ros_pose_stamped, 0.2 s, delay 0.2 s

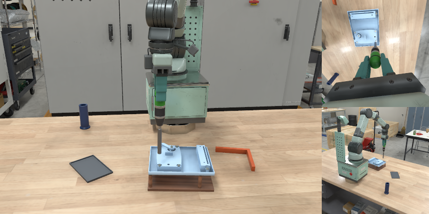R 462 -125 311, 0 -1 -100, 100 0 0, 31. Camera 1257 -218 573, -93 11 -35, 11 99 1
pose: {position: {x: 0.4621, y: -0.1251, z: 0.3107}, orientation: {x: 0.706, y: 0.708, z: -0.005, w: 0.004}}
gripper: {position: 0.0311}

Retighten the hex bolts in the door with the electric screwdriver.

pose: {position: {x: 0.4115, y: -0.1185, z: 0.3046}, orientation: {x: 0.706, y: 0.708, z: -0.004, w: 0.003}}
gripper: {position: 0.0004}
